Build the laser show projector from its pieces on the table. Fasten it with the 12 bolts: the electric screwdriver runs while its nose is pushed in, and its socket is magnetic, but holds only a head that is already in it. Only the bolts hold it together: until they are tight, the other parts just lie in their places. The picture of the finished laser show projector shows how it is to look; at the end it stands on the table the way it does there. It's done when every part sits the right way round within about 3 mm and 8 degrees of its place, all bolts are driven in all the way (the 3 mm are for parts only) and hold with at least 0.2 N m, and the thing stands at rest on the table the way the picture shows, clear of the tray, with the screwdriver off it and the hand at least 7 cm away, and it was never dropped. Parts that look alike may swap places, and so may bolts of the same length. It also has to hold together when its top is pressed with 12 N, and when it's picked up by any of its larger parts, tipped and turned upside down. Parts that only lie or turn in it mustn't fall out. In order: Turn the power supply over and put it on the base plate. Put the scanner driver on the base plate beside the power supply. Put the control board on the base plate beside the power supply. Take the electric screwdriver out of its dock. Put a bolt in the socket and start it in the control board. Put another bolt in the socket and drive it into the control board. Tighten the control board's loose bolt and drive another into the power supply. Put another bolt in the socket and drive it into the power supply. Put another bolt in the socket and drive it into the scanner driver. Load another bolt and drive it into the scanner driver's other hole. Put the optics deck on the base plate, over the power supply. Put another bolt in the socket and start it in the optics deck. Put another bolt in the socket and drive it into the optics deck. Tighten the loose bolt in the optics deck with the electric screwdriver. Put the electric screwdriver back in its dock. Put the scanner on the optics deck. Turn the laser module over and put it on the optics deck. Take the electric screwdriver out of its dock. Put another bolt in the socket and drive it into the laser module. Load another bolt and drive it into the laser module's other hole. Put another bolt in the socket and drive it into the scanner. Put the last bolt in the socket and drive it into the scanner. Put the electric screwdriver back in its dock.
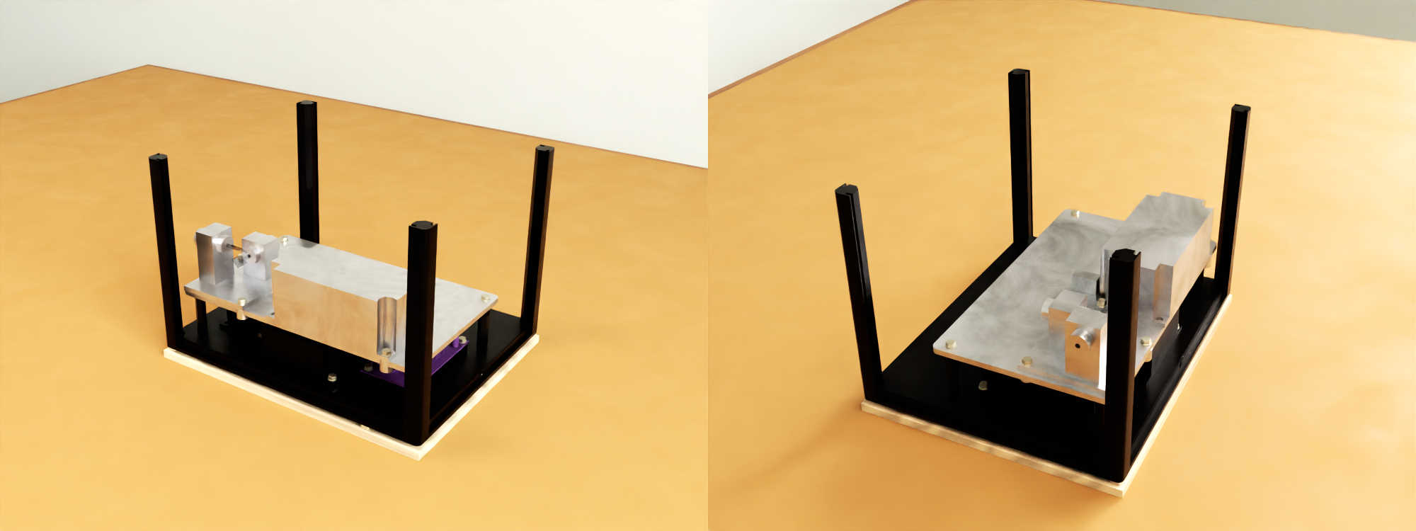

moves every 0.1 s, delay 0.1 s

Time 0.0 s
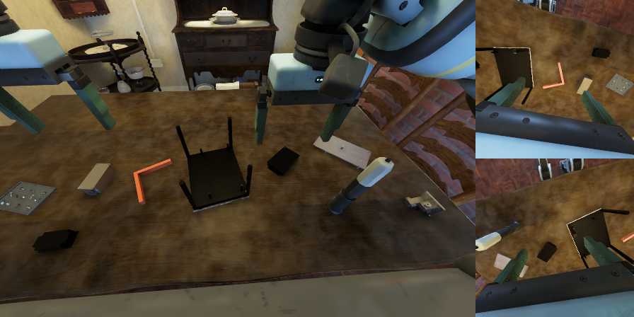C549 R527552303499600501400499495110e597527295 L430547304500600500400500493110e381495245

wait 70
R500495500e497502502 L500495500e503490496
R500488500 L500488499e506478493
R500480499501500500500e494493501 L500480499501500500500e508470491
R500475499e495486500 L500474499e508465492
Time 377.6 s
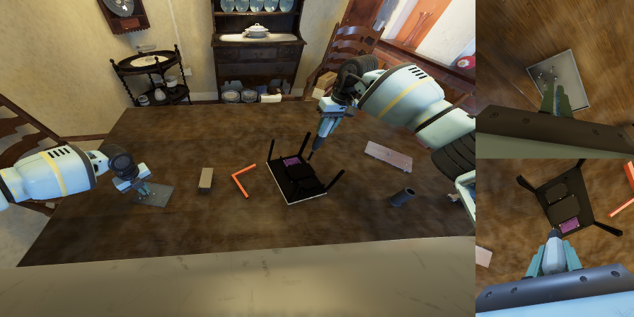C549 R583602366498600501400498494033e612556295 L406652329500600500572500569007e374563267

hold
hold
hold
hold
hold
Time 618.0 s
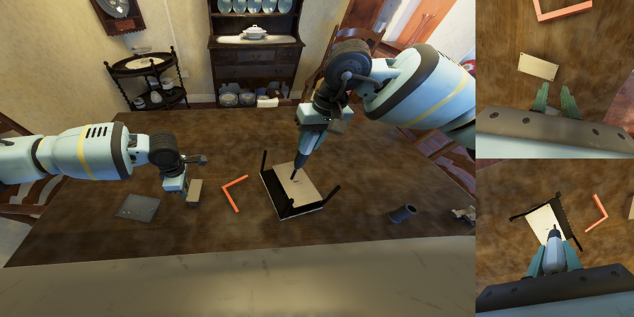C549 R552586327499600503400499495033e619547291 L455629317500600500506500400024e389553284

R507518470
R506515477
R504510485e508501491
R503505491
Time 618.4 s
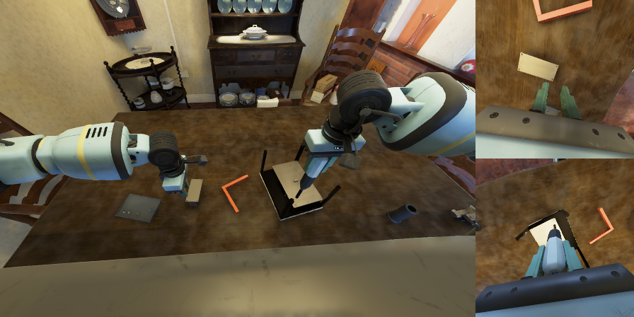C549 R556594314499600502400499495033e626551284 L455629317500600500506499400024e389553284

R501501496
hold
hold
hold
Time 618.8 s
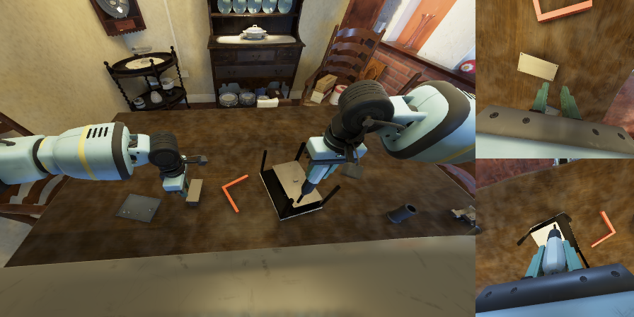C549 R556596312499600502400499495033e627551283 L455630317500600499506499400024e389553284

hold
hold
R500499500
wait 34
R500499500
R500500500
R500501500
R500503500
R500504500
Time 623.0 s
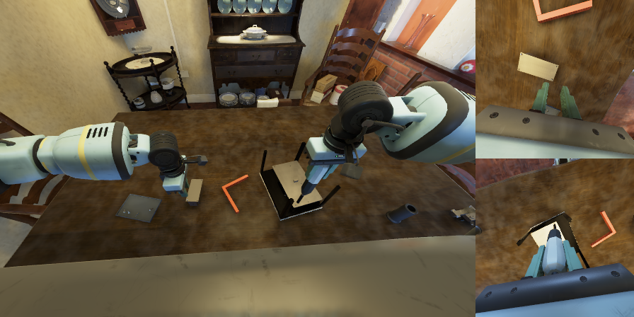C549 R556596312499600502400499495033e627551283 L455630317500600499506499400024e389553284

R501504500
R501504500
R500504500
R499504500
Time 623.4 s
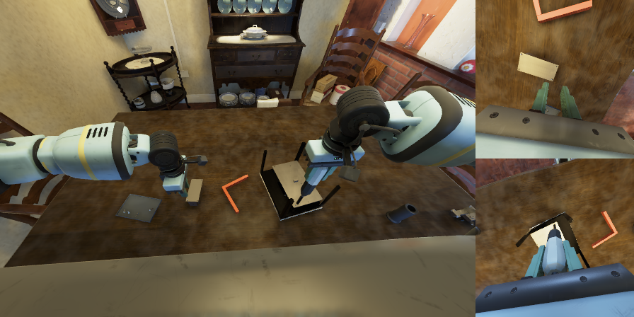C549 R557599312499600502400499495033e628552282 L455630317500600499506499400024e389553284

R499504500
R500504500
R501504500
R501504500
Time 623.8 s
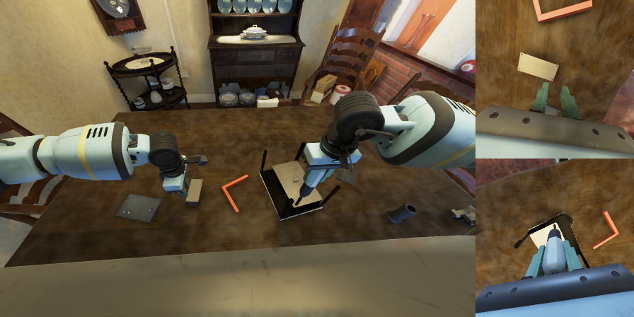C549 R557601312499600502400499495033e628553282 L455630317500600499506499400024e389553284

R500505500
R500499500
hold
R500499500
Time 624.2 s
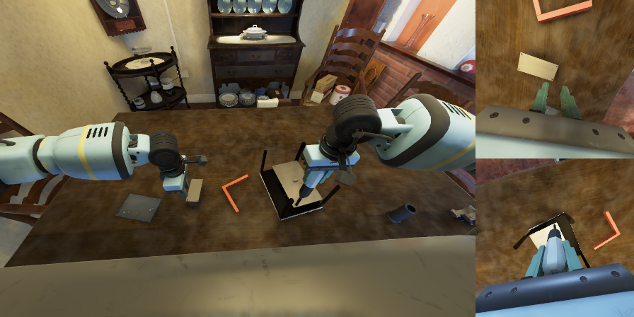C549 R557602312499600502400499495033e628554282 L455630317500600499506499400024e389553284

hold
hold
hold
hold
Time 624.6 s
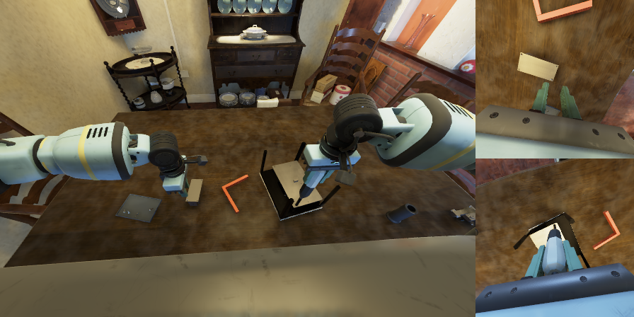C549 R557602312499600502400499495033e628554282 L455630317500600499506499400024e389553284

R499500500
R499501500
R499503500
R499504500
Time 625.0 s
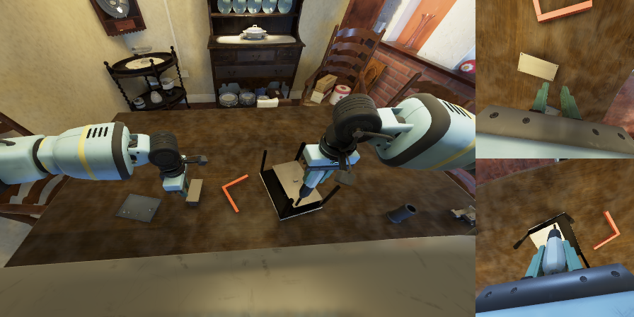C549 R557602312499600502400499495033e627554282 L455630317500600500506500400024e389553284

hold
R500503500
hold
R500504500
